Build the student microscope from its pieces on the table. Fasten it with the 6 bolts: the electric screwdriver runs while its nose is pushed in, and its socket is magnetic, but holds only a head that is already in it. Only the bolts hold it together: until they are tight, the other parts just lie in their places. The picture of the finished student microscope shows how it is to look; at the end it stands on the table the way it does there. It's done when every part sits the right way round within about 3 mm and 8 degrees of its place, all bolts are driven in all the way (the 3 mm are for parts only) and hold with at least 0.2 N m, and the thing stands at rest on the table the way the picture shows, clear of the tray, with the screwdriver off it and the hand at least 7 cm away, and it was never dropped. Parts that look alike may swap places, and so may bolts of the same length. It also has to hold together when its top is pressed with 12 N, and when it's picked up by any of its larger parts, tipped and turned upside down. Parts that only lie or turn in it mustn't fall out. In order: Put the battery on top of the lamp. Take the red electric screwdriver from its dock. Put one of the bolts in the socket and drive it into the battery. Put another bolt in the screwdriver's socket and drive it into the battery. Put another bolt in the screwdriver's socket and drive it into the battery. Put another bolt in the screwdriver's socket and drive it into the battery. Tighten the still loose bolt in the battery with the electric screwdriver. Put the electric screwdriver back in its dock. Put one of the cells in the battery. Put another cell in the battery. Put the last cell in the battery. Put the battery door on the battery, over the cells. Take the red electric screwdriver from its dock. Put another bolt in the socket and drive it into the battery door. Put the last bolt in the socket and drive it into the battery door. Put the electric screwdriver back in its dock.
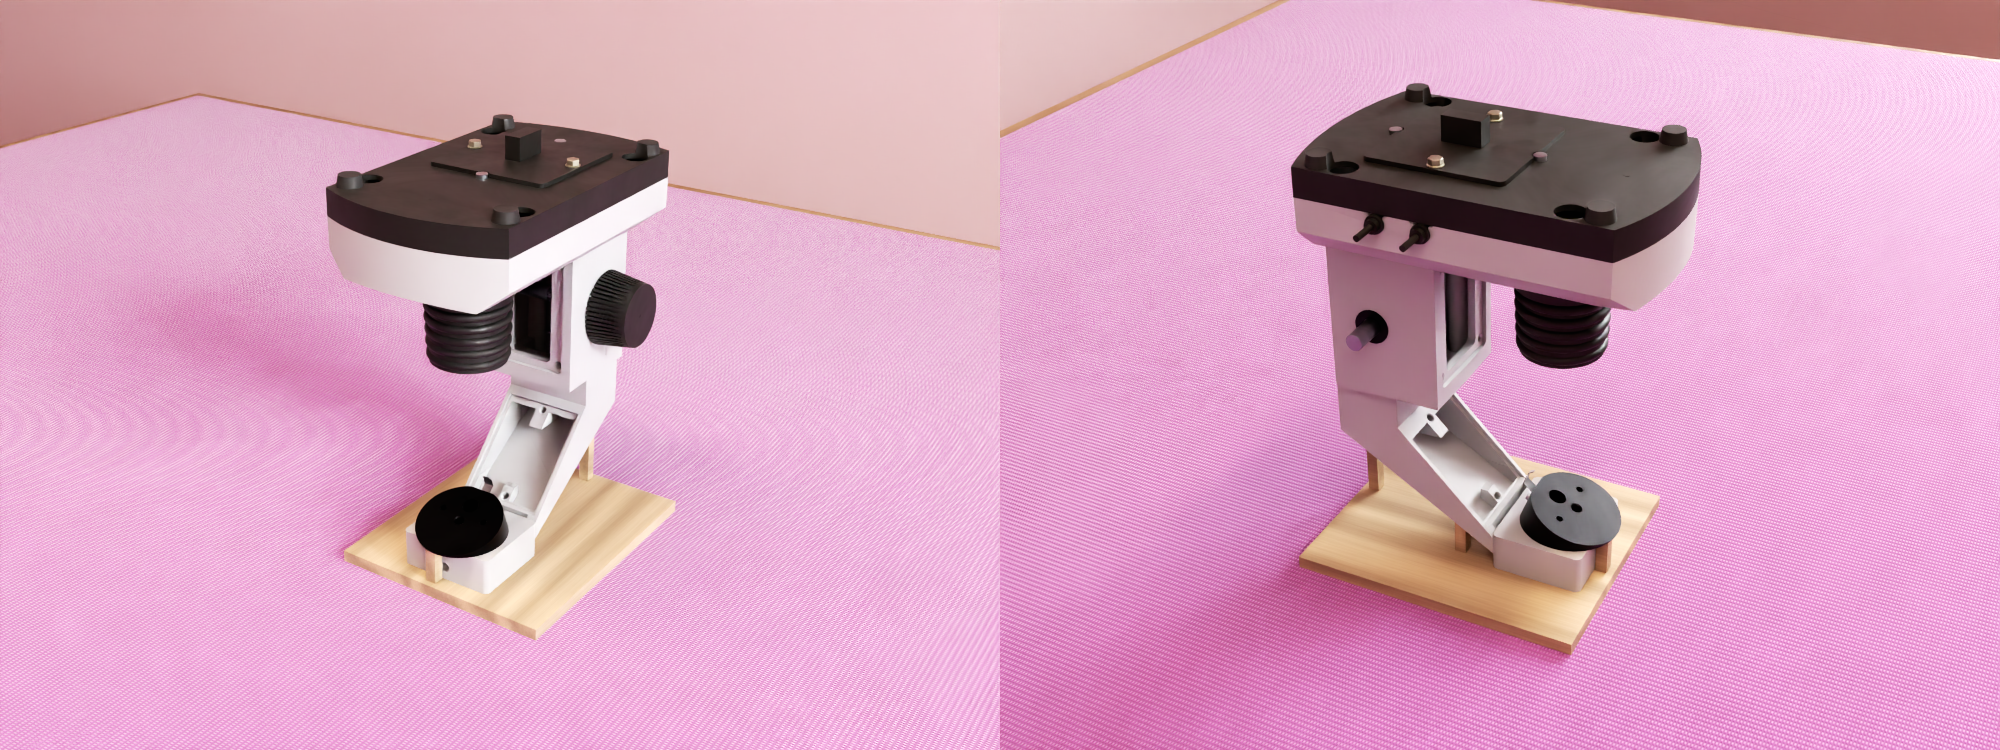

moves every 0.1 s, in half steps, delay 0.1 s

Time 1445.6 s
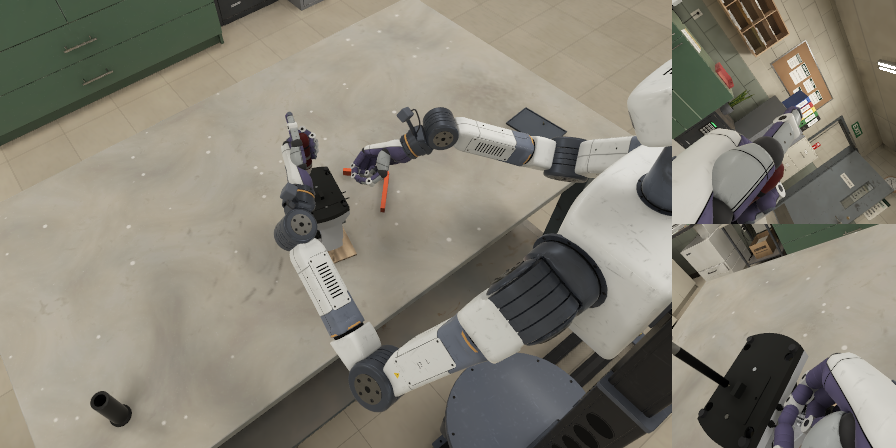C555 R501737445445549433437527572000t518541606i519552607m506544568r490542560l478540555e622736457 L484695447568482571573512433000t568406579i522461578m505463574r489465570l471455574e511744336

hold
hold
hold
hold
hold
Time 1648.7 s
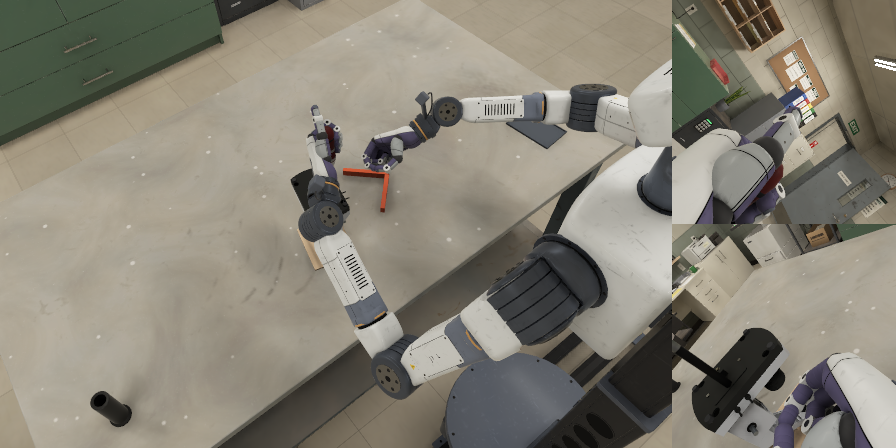C555 R511741456459539418417521551000t518541605i519553607m506544568r490542561l479540555e634716478 L496696453568482571573513433000t568406579i522461577m505465572r489467568l471456574e520750342

L499508499
hold
hold
L499508501
hold
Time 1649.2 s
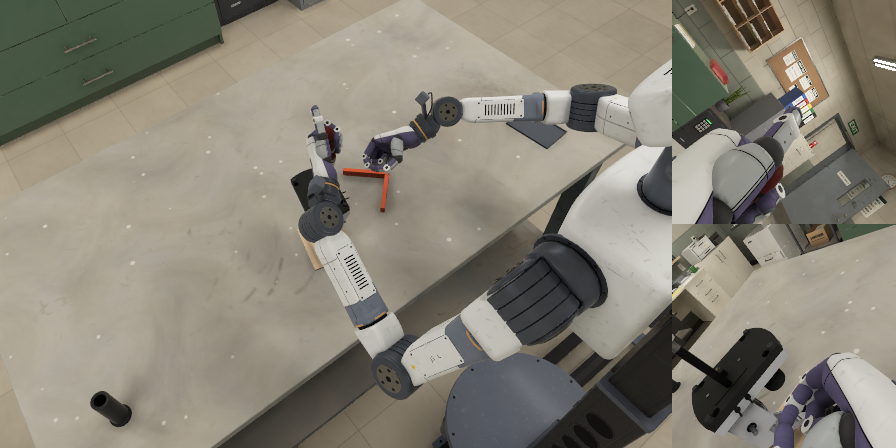C555 R511741456459539418417521551000t518541605i519553607m506544568r490542561l479540555e634716478 L497696452568482571573513433000t568406579i522461577m505465572r489467568l471456574e520750342

L500510500
hold
hold
hold
L499508501m500499493
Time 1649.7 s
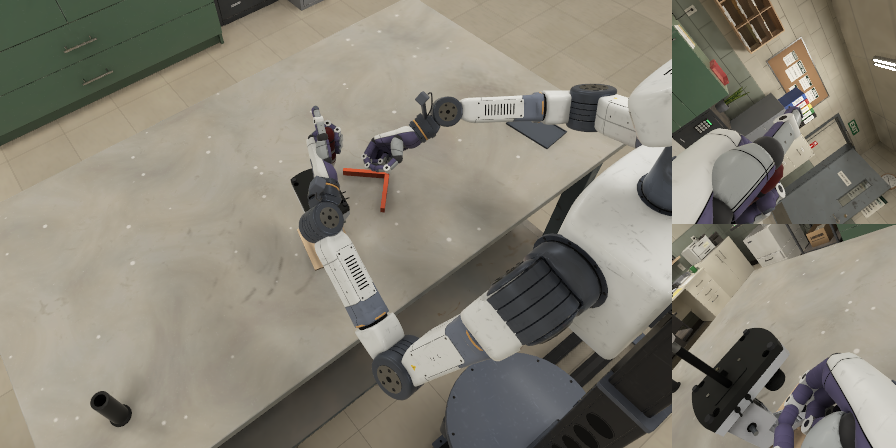C555 R511741456459539418417521551000t518541605i519553607m506544568r490542561l479540555e634716478 L497696452568482571573514433000t568406579i522461577m505465572r489467568l471456574e521750342

hold
L497510500
hold
hold
hold
hold
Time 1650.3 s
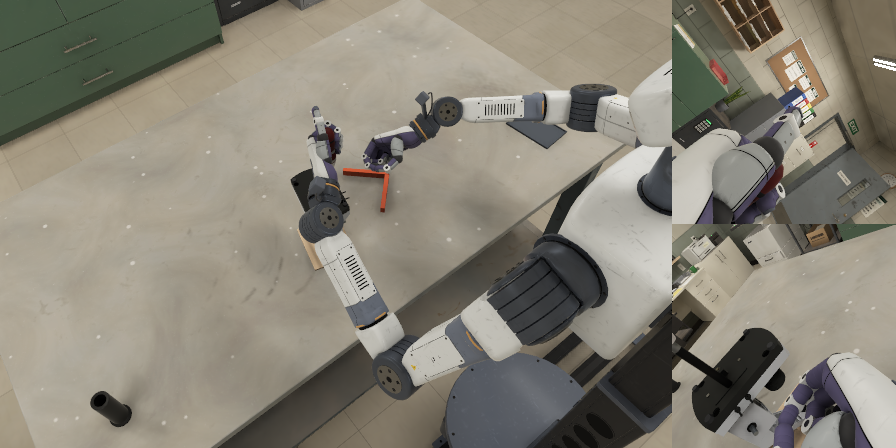C555 R511741456459539418417521551000t518541605i519553607m506544568r490542561l479540555e634716478 L497697452569482571573514433000t568406579i522461577m505465572r489467568l471456574e521750342

hold
hold
hold
hold
hold
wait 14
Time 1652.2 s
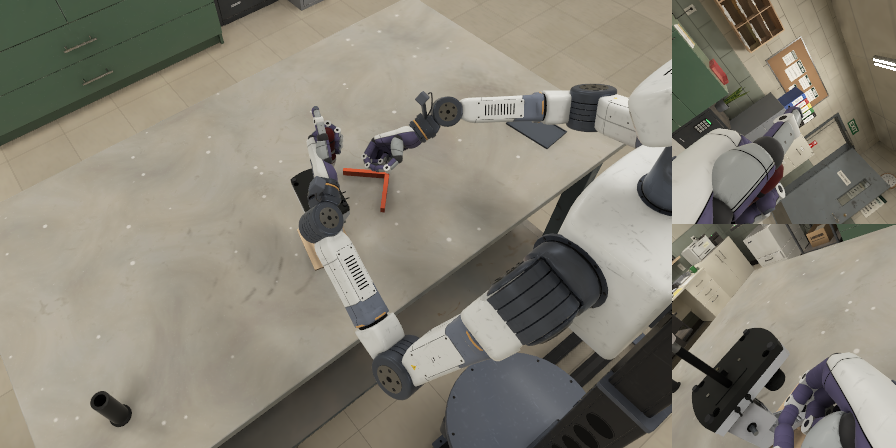C555 R511741456459539418417521551000t518541605i519553607m506544568r490542561l479540555e634716478 L497697452569482571573514433000t568406579i522461577m505465572r489467568l471456574e521750342

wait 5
L497506500
L497502500
L497498500
L497494500
L499490499
L499484499
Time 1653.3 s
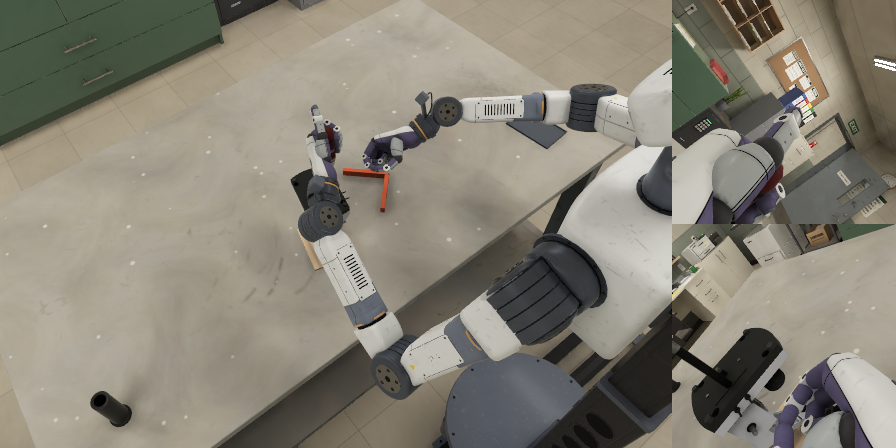C555 R511741457459539417417521551000t518541605i519553607m506544568r490542561l479540555e634716478 L496696452568482571573513433000t568406579i522461577m505465572r489467568l471456574e520750342

L501474499
L501468499r500499495
L503470500
L500472503
L500478503
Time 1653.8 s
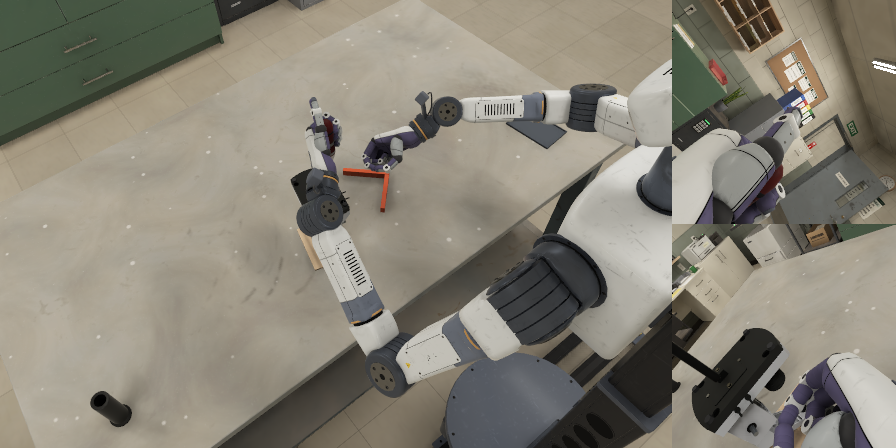C555 R511741457459539418417521551000t518541605i519553607m506544568r490542561l479540555e634716478 L496689452568481570573513433000t568406579i522461577m505465572r489468568l471457574e517748342

L501486501
hold
hold
hold
hold
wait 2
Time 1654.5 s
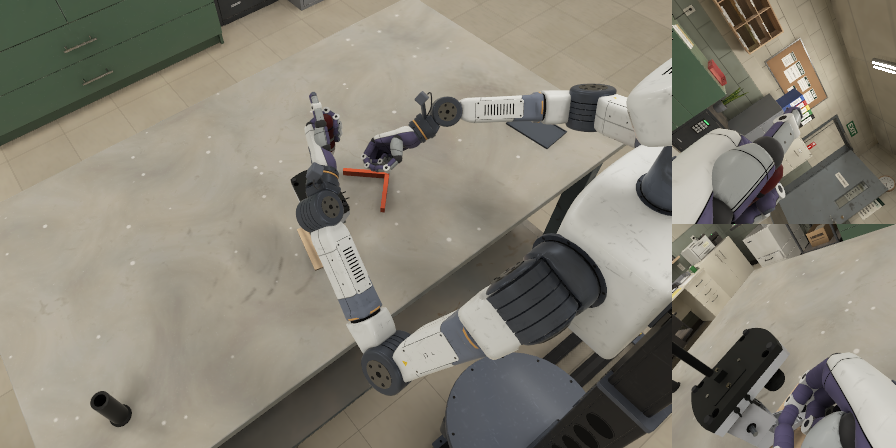C555 R511741457459539417417521551000t518541605i519553607m506544568r490542561l479540555e634716478 L497688453568481571573513433000t568406579i522461577m505465572r489468568l471457574e516747343

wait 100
R500496500 L500496500
R499482499 L499484499
R499464499 L499470499
R497440500 L500462497
R499424501 L501462499
R499426501 L501476499
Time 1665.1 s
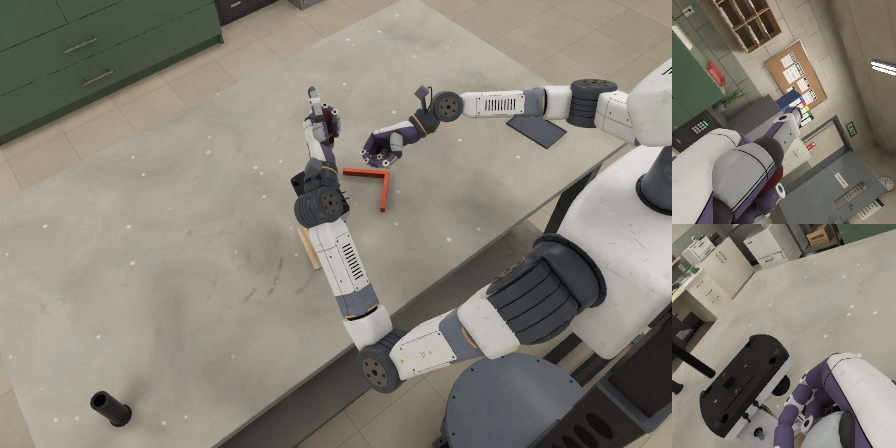C555 R510734457459539418417521551000t518541605i519553607m506544568r490542561l479540555e633711480 L496682452568481571573513433000t568406579i522461577m505465572r489468568l471457574e513745344

R500444500
R500470500
L500498500
hold
hold
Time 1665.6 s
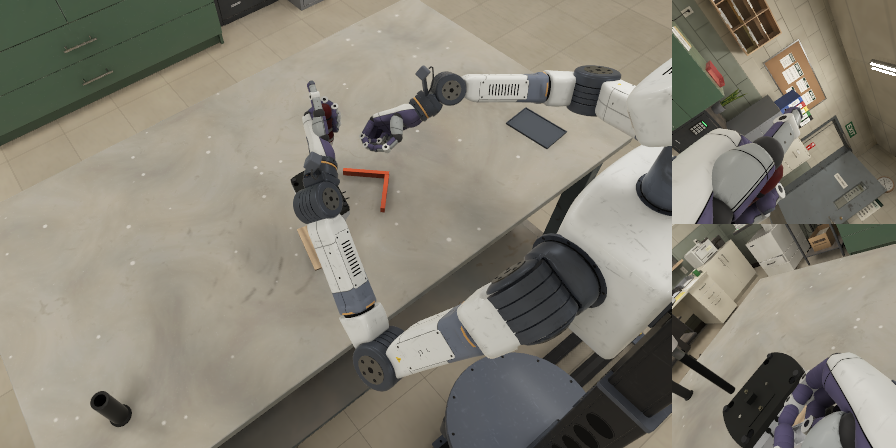C555 R510724457459539418417521551000t518541605i519553607m506544568r490542561l479540555e633707482 L496680452568481571573513433000t568406579i522461577m505465572r489468568l471457574e512744344

hold
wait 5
B500505500
B500516500
B500530500
B500543501
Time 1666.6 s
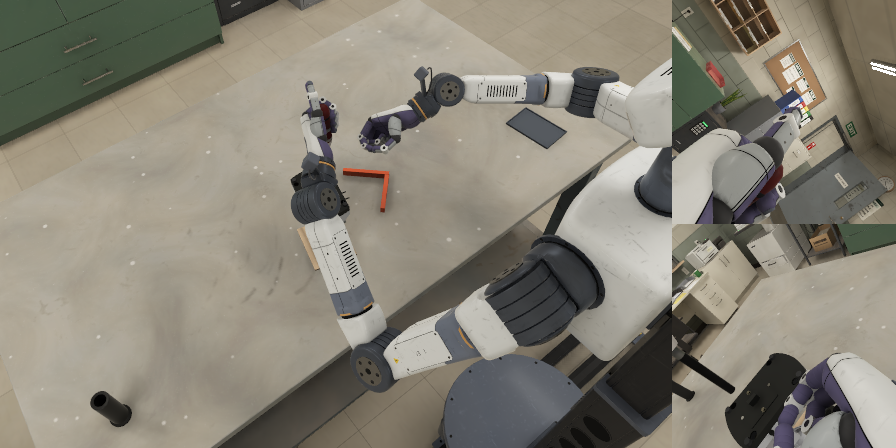C555 R507724454459538417417521551000t518541605i519553607m506544568r490542561l479540555e629707478 L493680450568481571573513433000t568406579i522461577m505465572r489468568l471457574e507744341

B500554501
B500562501
B500566501
B500568501
B500565501
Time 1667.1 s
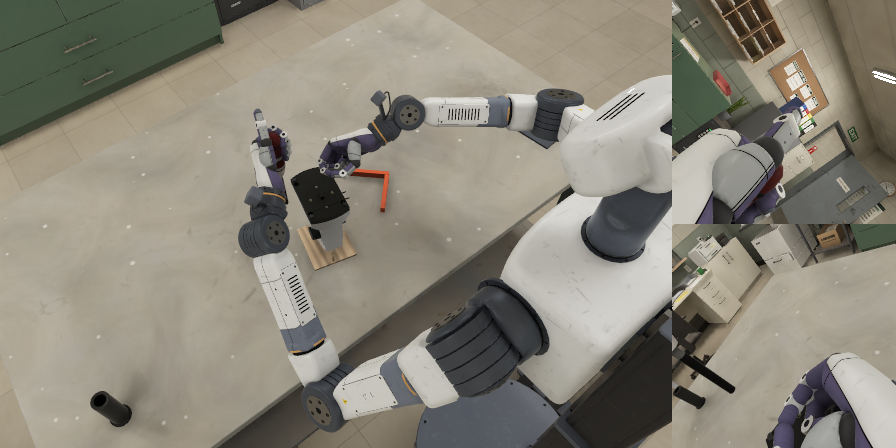C555 R480724434459539417417521551000t518541605i519553607m506544568r490542561l479540555e603707460 L467680430568481571573513433000t568406579i522461577m505465572r489468568l471457574e482744322

B500559500
B500550500
L507498504 B501539500
B501527501
R504500504 B500513501
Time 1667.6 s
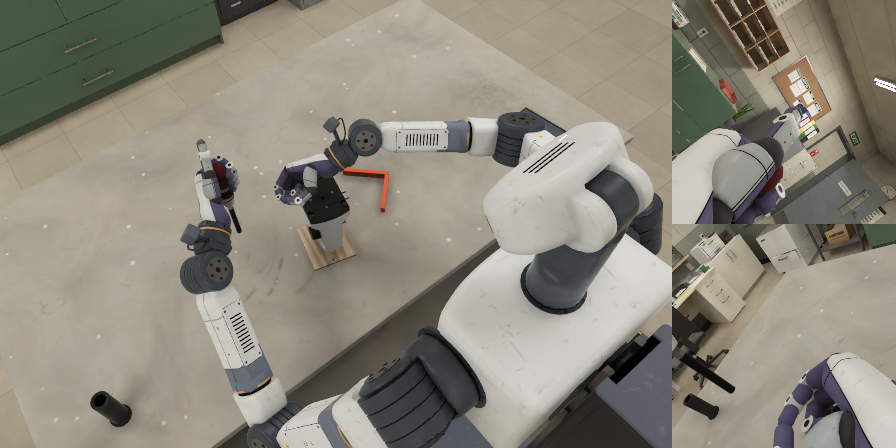C555 R460724420459539417417521551000t518541605i519553607m506544568r490542561l479540555e584707446 L447680415568481571573513433000t568406579i522461577m505465572r489468568l471457574e463744307

hold
hold
hold
hold
hold
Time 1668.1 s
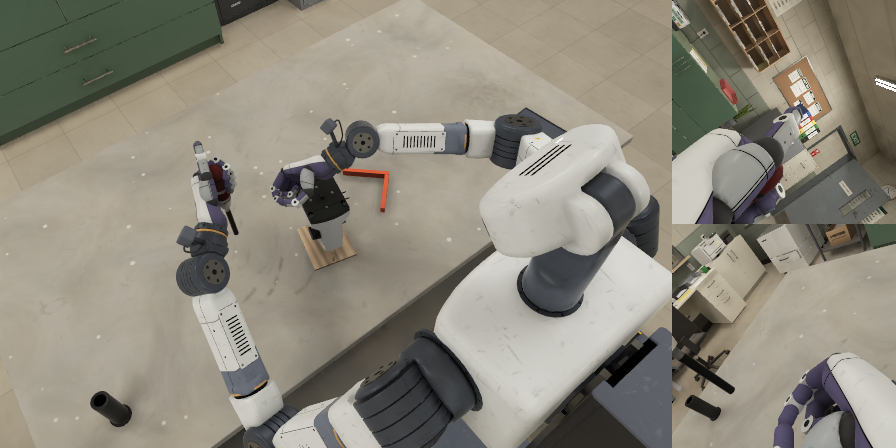C555 R461724420459539417417521551000t518541605i519553607m506544568r490542561l479540555e583707445 L447680415568481571573513433000t568406579i522461577m505465572r489468568l471457574e463744307

hold
hold
hold
hold
hold
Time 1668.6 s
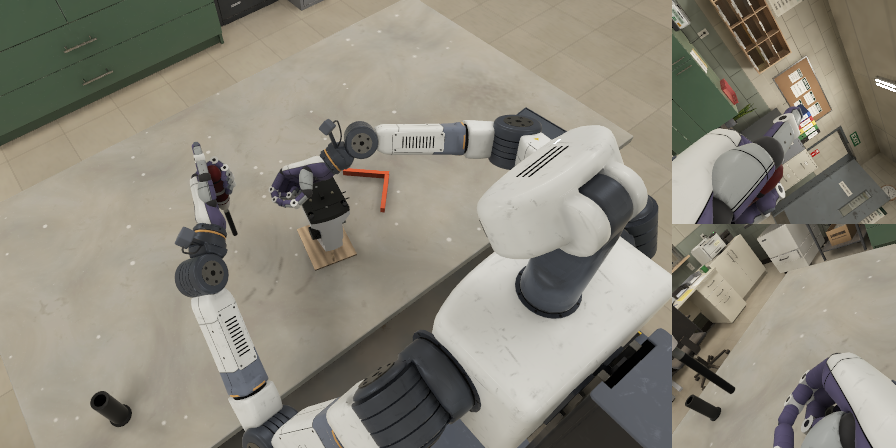C555 R460724419459539417417521551000t518541605i519553607m506544568r490542561l479540555e583707445 L447680415568481571573513433000t568406579i522461577m505465572r489468568l471457574e463744307

hold
hold
hold
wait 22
R504498501501500499500 L498500496499498501500
R513494504510500492500 L489502485499490501500
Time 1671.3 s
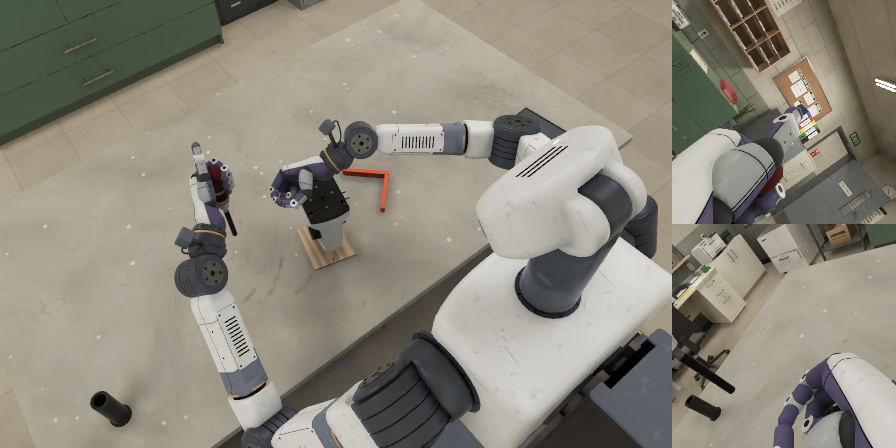C555 R460724419459539417417521551000t518541605i519553607m506544568r490542561l479540555e583707445 L447680415568481571573513433000t568406579i522461577m505465572r489468568l471457574e463744306

R529488510518498486500 L474508472499482501500
R556484518526496480500t499500500i500501500m500500502r500499501l500500502 L454514453500478500500
R579482528529496477500t499495501i499505501m500499505r500498503l500498503 L437520438500480500500
R597482539529496477500t499493501i499507500m500500505r500498504 L424524426499480501500
R600486544526496477500t500491501i499508500m500500505l500499503e573444520 L422526422499482501500
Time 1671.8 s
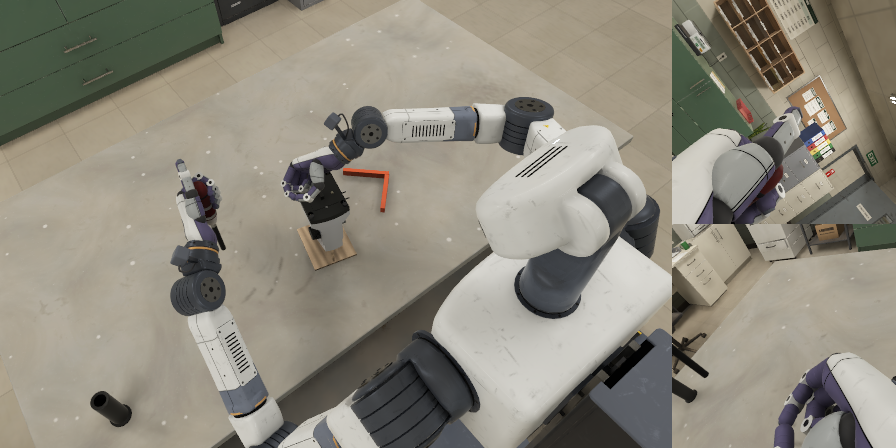C555 R472722424467557425419524553000t517539606i519556608m506543571r490540563l479539557e593695450 L436684405557481580582512444000t568406579i522461577m505465572r489468568l471457574e465746296

R604488546524496479500m500500502 L421528421499484501500
R606490541523498480500t500494501i499506500m500500501r500501501 L421528423500486503500
R608494541522498482500t500496500r500501501 L418530424500486503500
R608494541520496483500t500495500i499505500 L420530425500486500500
R607492545520496483500 L420532425500486500500
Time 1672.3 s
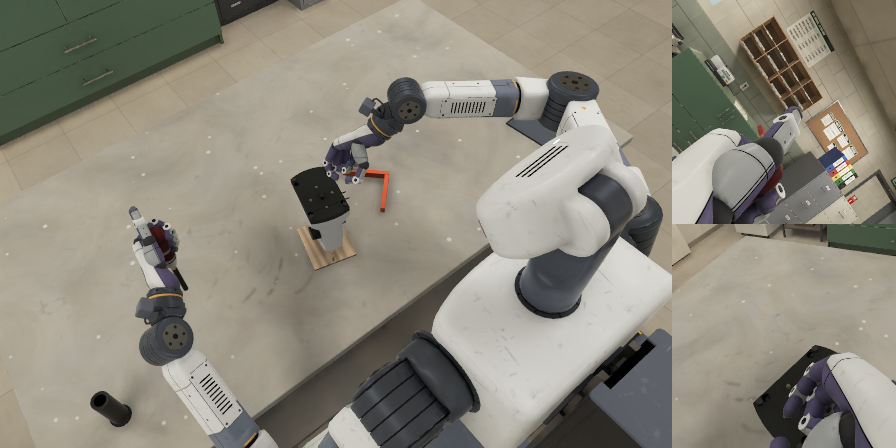C555 R498720434479575437422526557010t517529607i517565608m506543574r490540565l479539559e612686452 L416690387546482587589514456000t568406579i522461577m505465572r489468568l471457574e468746286

R607494545520496483500t499495500i499505500e579470490 L421532426500486500500
R606496544520496483500 L418534426499486501500e504502493
R604498543519496482500t499495500i499505500 L417534425499486501500r500499495
R603496541522496482500 L417530425499486501500
R604498540523496480500t500496500i500504500 L421536426499486501500
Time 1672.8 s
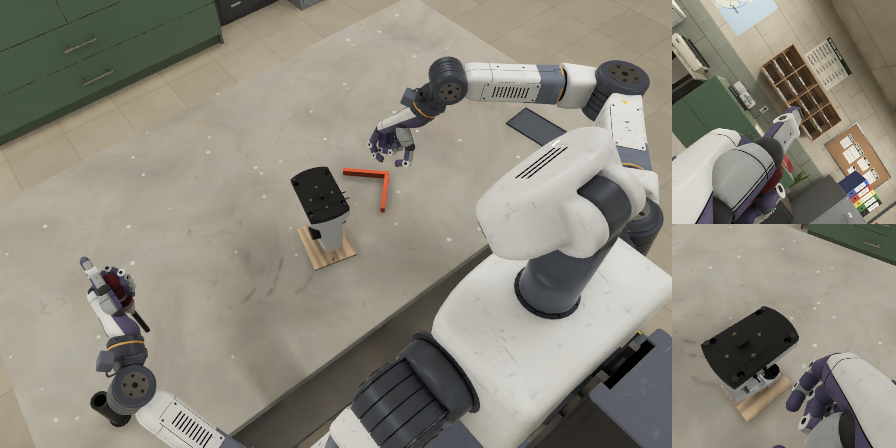C555 R523720445491586450424527560020t516522607i517572608m506544574r490540566l479539559e631679448 L396699369536482592593514467000t568406579i522461577m505465572r489468567l471457574e469747284

R604494537524496479500i500502500 L421536426499484501500
R601494534526498477500 L423540428500482500500
R592494532530496476500 L424540429500480500500
R577496529531496474500 L433542437499480501500
R549498517527496476500 L451542450497482500500
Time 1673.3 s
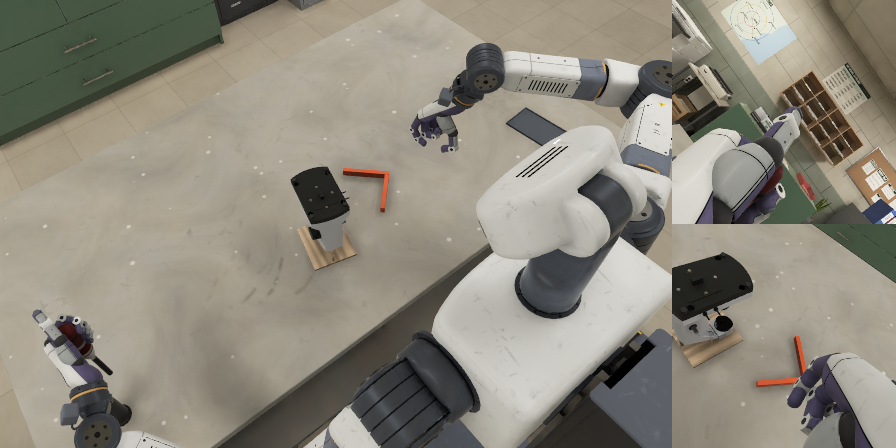C555 R548719454509595471427526563025t517519607i517574608m506544574r490540566l479539559e644676442 L377708352522482596597514480000t568406579i522461577m505465571r489468567l471457573e466745285

R522500509522498482500 L467542468497488500500
L485538487
L494534497500498500500
R501500501 L501532501
R503500500 L501532501
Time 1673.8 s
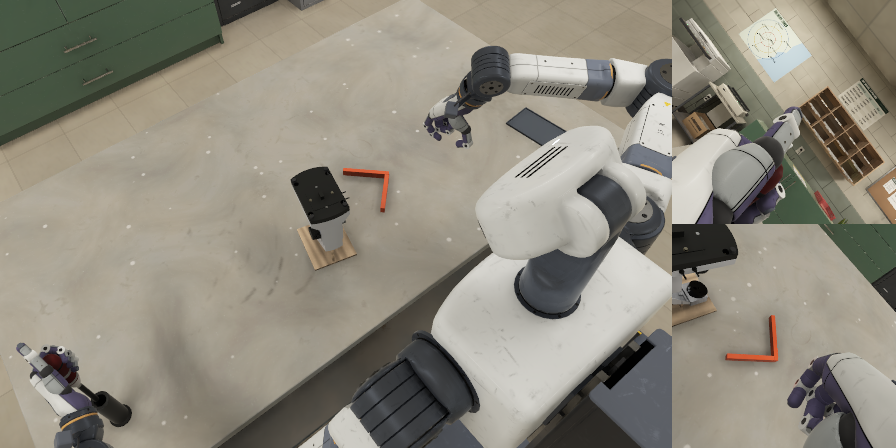C555 R553719457519597483429525566025t517519607i517574608m506544574r490540566l479539559e644676443 L370718346516482597598514487000t568406579i522461577m505465571r489468567l471457573e467746287

L501534501
L500542500
L501552499
L501558499
L501562499
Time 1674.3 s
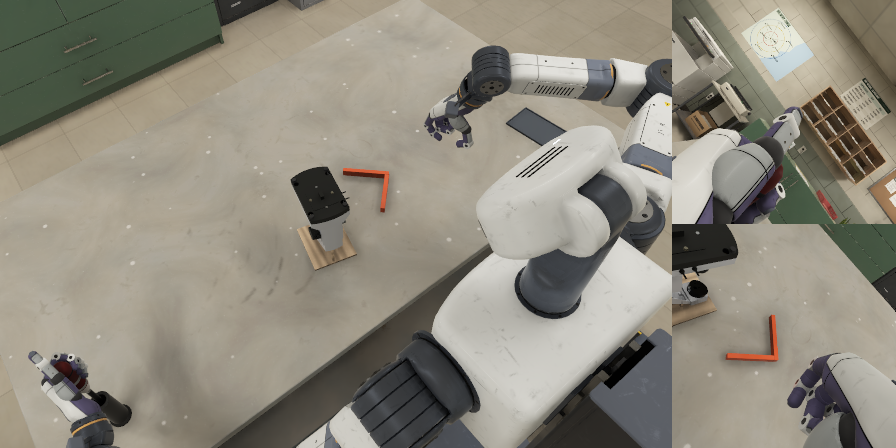C555 R553719457519597483429525566025t517519607i517574608m506544574r490540566l479539559e644676443 L371728346515482597598514487000t568406579i522461577m505465571r489468567l471457573e468748290

L500560500
L500552500
L500540500
L501522499
hold
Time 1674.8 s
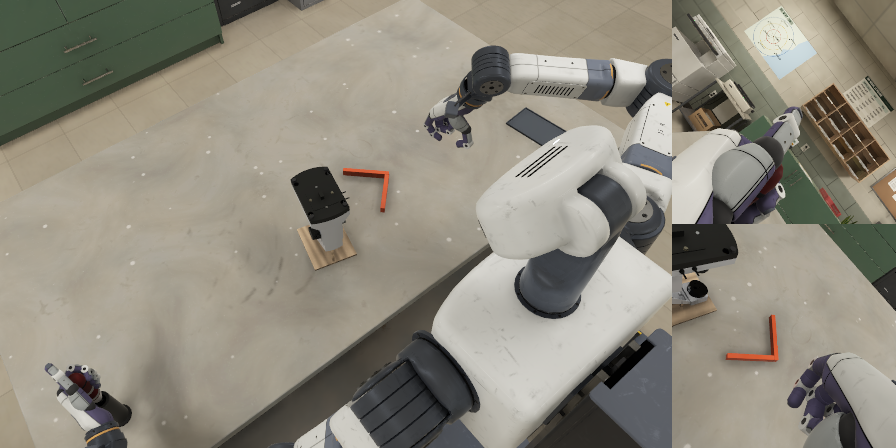C555 R553719457519597483429525566025t517519607i517574608m506544574r490540566l479539559e644676443 L371741346515482597598514487000t568406579i522461577m505465571r489468567l471457573e468748293

hold
L501498501497500500500
hold
hold
hold
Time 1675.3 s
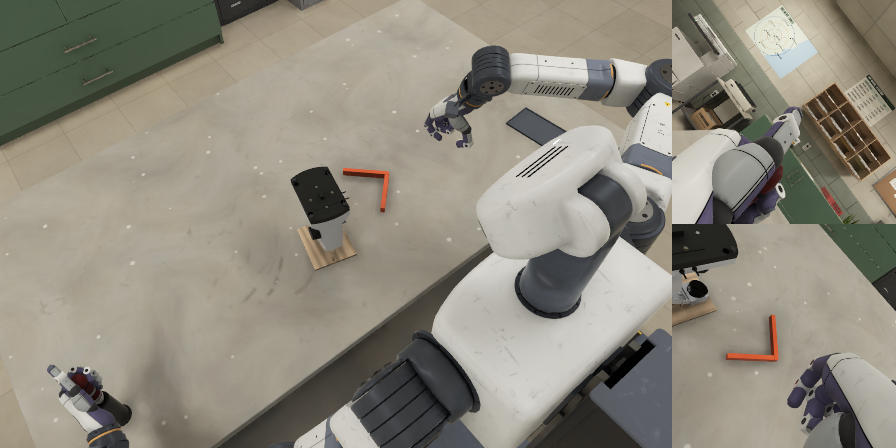C555 R553719457519597483429525566025t517519607i517574608m506544574r490540566l479539559e644676443 L371741346515483597598514487000t568406579i522461577m505465571r489468567l471457573e468748293

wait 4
L500500500
L500502500
L500506500
L500506500
L500506500
L500506500
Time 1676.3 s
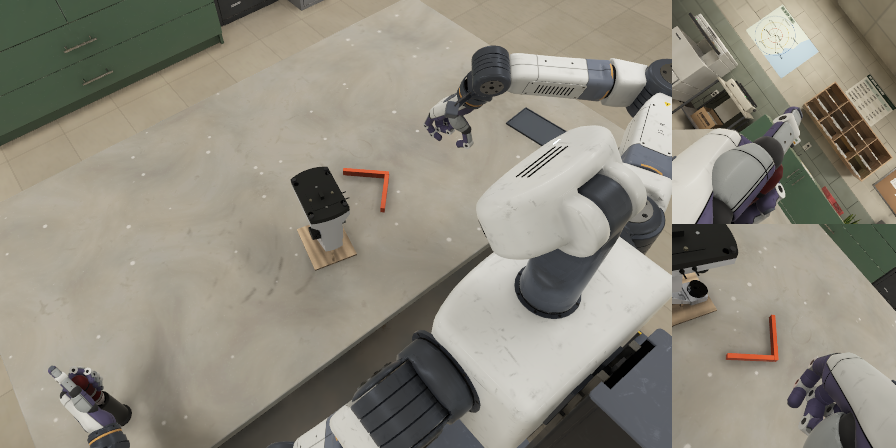C555 R553719457519597483429525566025t517519607i517574608m506544574r490540566l479539559e644676443 L371743346515483597598514487000t568406579i522461577m505465571r489468567l471457573e468748293

L501506501
L501506501
L501506501
L500506500
L500506500
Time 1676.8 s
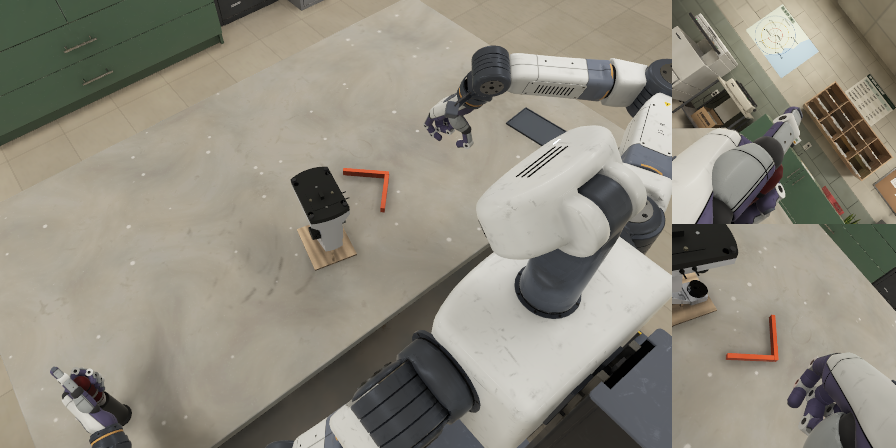C555 R553719457519597483429525566025t517519607i517574608m506544574r490540566l479539559e644676443 L371744346515483597598514487000t568406579i522461577m505465571r489468567l471457573e468748294

L500498500
hold
L501494501r500499495
hold
hold
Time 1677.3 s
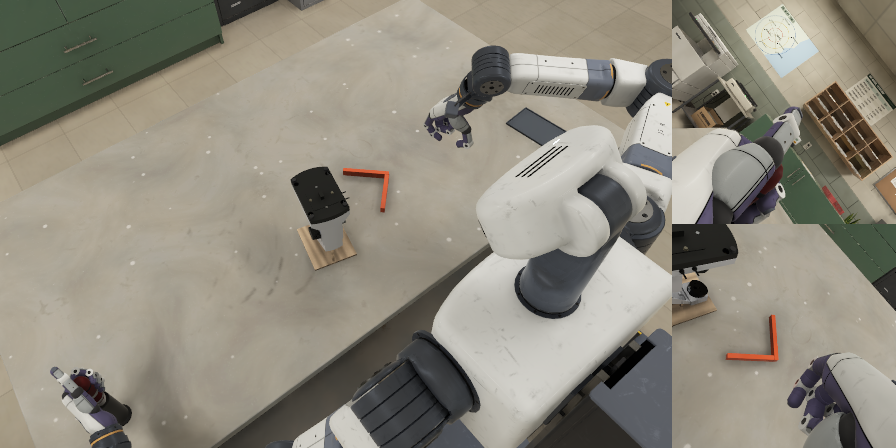C555 R553719457519597483429525566025t517519607i517574608m506544574r490540566l479539559e644676443 L371744346515483597598514487000t568406579i522462577m505465571r489468567l471457573e468748294

hold
hold
Ll500500498
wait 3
L500500500500500500500t498499501i500499500m500498499r500498500l500499500
Li500487515m500487520r500488520l500495506
Li501472524m500464536r498466535l498482515
Lt496498501i501465521m500459533r498462531l498481513
Lt497499500i502468513m500466517r498468518l497484510
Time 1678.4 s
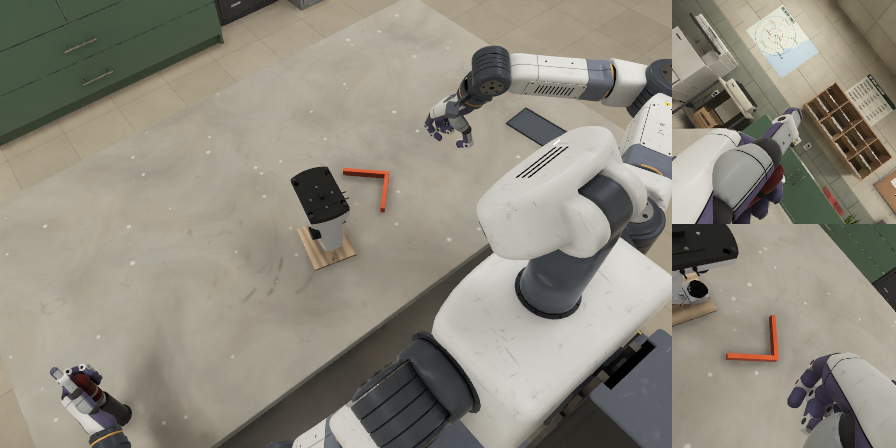C555 R553719456518597483429525566025t517519607i517574608m506544574r490540566l479539559e644676443 L371744346515483597598514487000t566405580i522437600m505436605r488441599l470442587e468748294

Lt498499500i501483506m500481506r499484506l498492504
Li500493502m500490503r499490503l499494502
Lr500495501
hold
hold
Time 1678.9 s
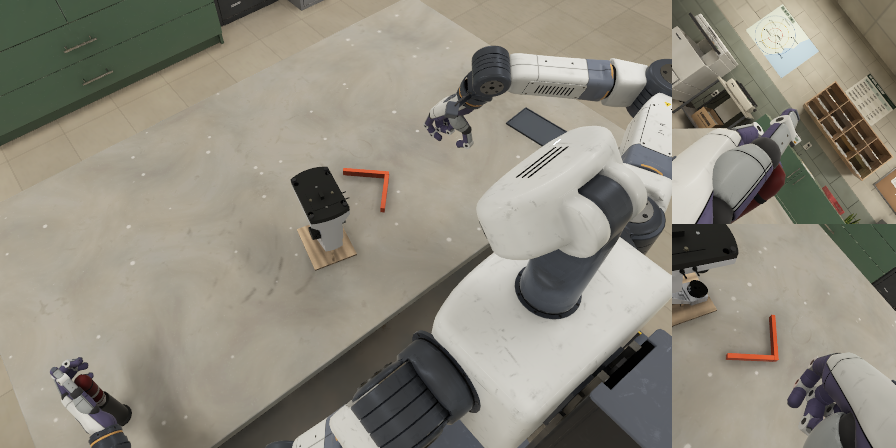C555 R553719457519597483429525566025t517519607i517574608m506544574r490540566l479539559e644676443 L371744346515483597598514487000t564404580i523420605m505416611r487422606l468432591e468748293

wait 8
L499500499
L491500492
L481500483
L470500470
L465504461
L456504453
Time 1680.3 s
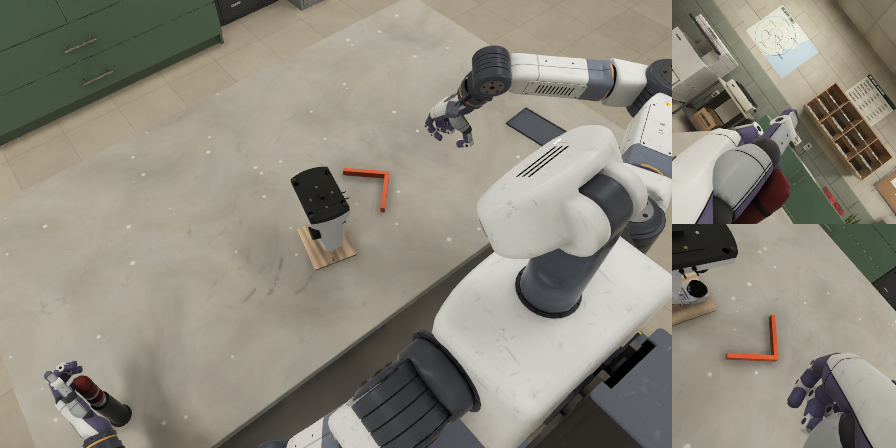C555 R553719457518597483429525566025t517519607i517574608m506544574r490540566l479539559e644676443 L367744342515483597598514487000t564404580i523420605m505416611r487422606l468432591e462744292

L456504453
L462500458
L474502472
L488500486500500500500
hold
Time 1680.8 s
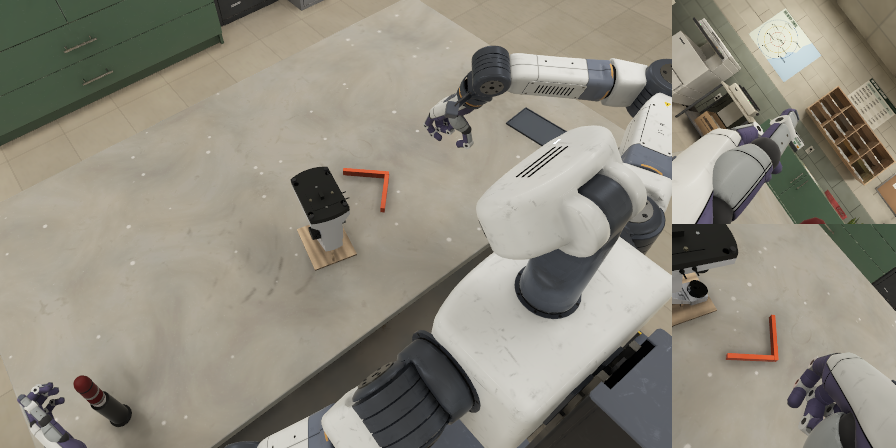C555 R553719457518597483429525566025t517519607i517574608m506544574r490540566l479539559e644676443 L358745333515483597598514487000t564404580i523420605m505416611r487422606l468432591e451733290

hold
hold
hold
hold
hold
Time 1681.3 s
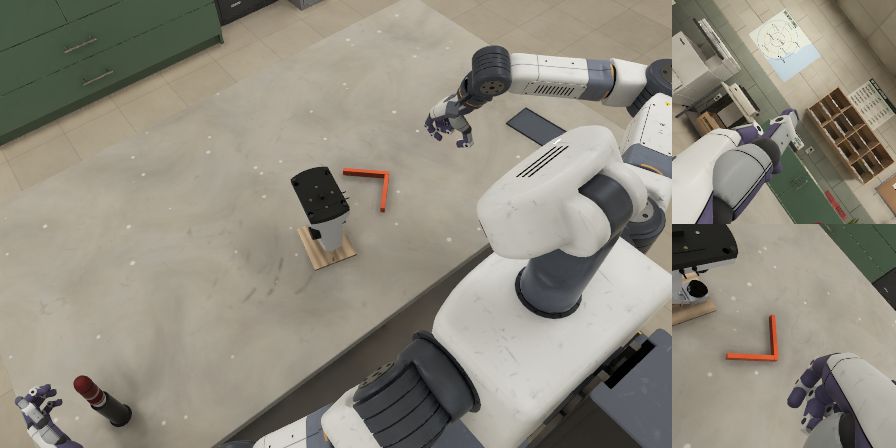C555 R553719457518597483429525566025t517519607i517574608m506544574r490540566l479539559e644676443 L358745333515483597598514487000t564404580i523420605m505416611r487422606l468432591e451734290

hold
hold
hold
hold
hold
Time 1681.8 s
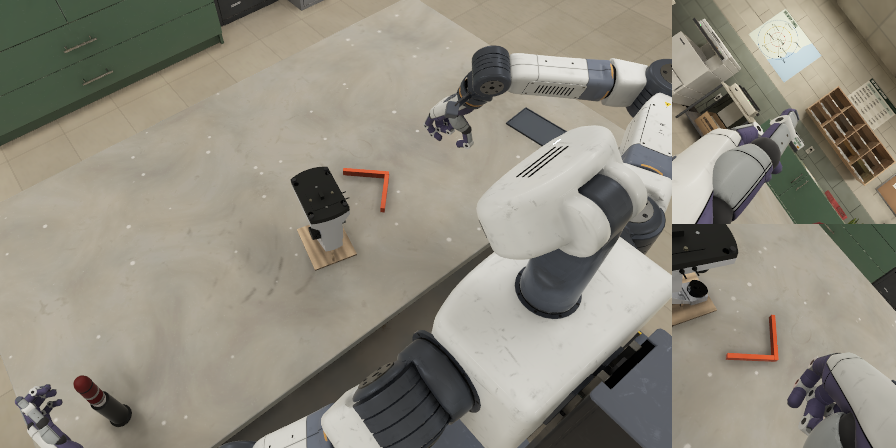C555 R553719457518597483429525566025t517519607i517574608m506544574r490540566l479539559e644676443 L358745333515483597598514487000t564404580i523420605m505416611r487422606l468432591e451734290

done
